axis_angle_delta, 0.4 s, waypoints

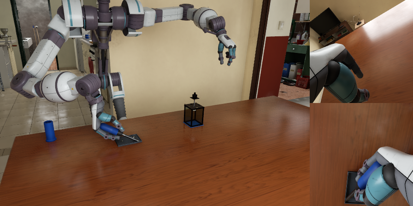R 681 -89 50, 34 76 -55, -28 -48 -83, 17, tips 21 38 153, 33 75 154, 9 74 155. L 476 648 294, 0 0 -100, -98 -18 0, 19, tips 21 -31 153, 23 -85 155, 8 -54 93. Base. Camera 1620 -302 522, -87 36 -33, 39 92 0

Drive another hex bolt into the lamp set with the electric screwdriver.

right position: 0.1 0.8 0.1; rotation: 0.07 0.95 -0.30 1.7; gripper: 0.2; thumb: 0.3 2.1 -0.7; index: -0.3 -1.5 -0.6; middle: -0.1 -0.6 -0.2
left position: 0.0 0.0 0.0; gripper: 1.8; thumb: 0.0 0.0 0.0; index: 0.0 0.0 0.0; middle: 0.0 0.0 -0.1
base: 0.0 0.0 0.0
